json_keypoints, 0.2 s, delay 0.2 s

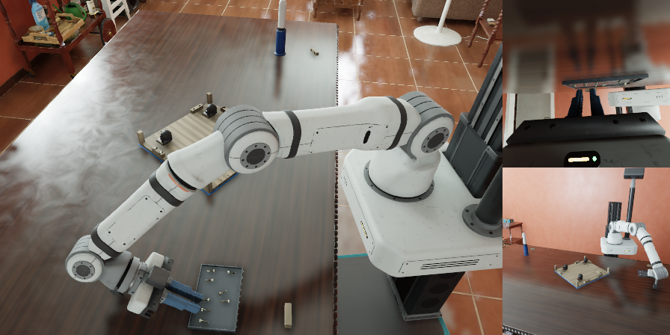R 558 238 30, -84 22 -50, -25 -97 -1, 13. Base. Camera 486 645 776, -7 -73 -68, -99 10 0
{"arm": {"points": [658.6, 212.2, 90.5, 562.1, 254.2, 30.6, 554.0, 222.5, 30.3]}, "base": [0.0, 0.0, 0.000]}

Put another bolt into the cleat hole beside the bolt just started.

{"arm": {"points": [651.6, 216.8, 86.4, 554.4, 257.3, 26.4, 546.8, 225.4, 26.2]}}
